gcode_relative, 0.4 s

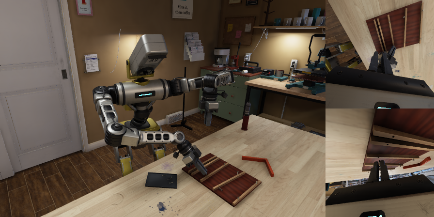R 476 162 49, 49 48 -73, -70 71 0, 6. L 387 223 258, 0 0 -100, 97 -26 0, 11. Base. Camera 1121 -346 679, -85 38 -36, 41 91 0

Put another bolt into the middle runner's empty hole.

T1 G91 G1 X1.5 Y-0.9 Z-9.0 A0.0 B0.0 C0.0 S0.3
